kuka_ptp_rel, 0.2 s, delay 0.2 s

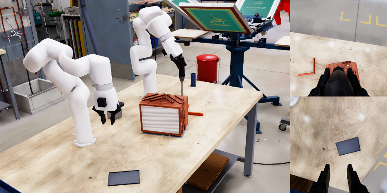R joints 34 -33 -43 128 -22 79 -112, 400 -451 290, 0 0 -100, 92 40 0, 34. L joints 27 -13 13 109 -22 64 -125, 479 67 412, 50 8 -86, 16 -99 0, 34. Camera 1299 -1315 907, -57 73 -39, 80 59 -7

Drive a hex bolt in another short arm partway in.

L: PTP_REL {A1 -0.02, A2 0.13, A3 -0.01, A4 -0.32, A5 0.01, A6 0.17, A7 -0.10}
L: GRIP(0.0)
